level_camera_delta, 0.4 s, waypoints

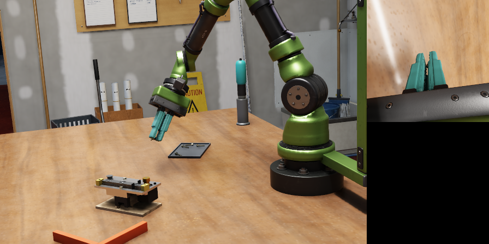R -94 353 1450, -41 83 -39, -84 -50 -18, 8. Camera 455, -1 22 98, 100 7 0

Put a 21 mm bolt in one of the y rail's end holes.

R469486410445515493492
